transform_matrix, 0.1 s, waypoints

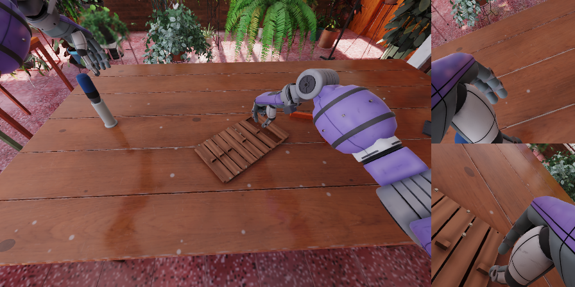R 647 -38 66, 2 3 -100, 62 79 3, 9, tips 15 30 124, 15 64 125, 7 44 74, -10 40 66. L 596 468 230, -9 -27 -96, -92 -35 18, 57, tips 15 -11 124, 21 -83 126, 4 -83 125, -12 -84 122. Base. Head 13 50. Camera 181 17 475, 63 14 -77, 22 -97 0
right matrix: -0.786 0.618 0.021 0.647 0.618 0.785 0.025 -0.038 -0.001 0.033 -0.999 0.066; gripper: 0.009; thumb: 0.015 0.030 0.124; index: 0.015 0.064 0.125; middle: 0.007 0.044 0.074; ring: -0.010 0.040 0.066
left matrix: 0.382 -0.919 -0.092 0.596 -0.899 -0.348 -0.265 0.468 0.212 0.184 -0.960 0.230; gripper: 0.057; thumb: 0.015 -0.011 0.124; index: 0.021 -0.083 0.126; middle: 0.004 -0.083 0.125; ring: -0.012 -0.084 0.122
base: 0.000 0.000 0.000
head: 0.225 0.874

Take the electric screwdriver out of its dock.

right matrix: -0.786 0.617 0.024 0.647 0.618 0.786 0.016 -0.038 -0.009 0.028 -1.000 0.066; gripper: 0.008; index: 0.015 0.063 0.125; ring: -0.010 0.041 0.066
left matrix: 0.317 -0.947 -0.048 0.585 -0.943 -0.309 -0.125 0.505 0.103 0.085 -0.991 0.236; gripper: 0.058; thumb: 0.015 -0.010 0.124
head: 0.223 0.874
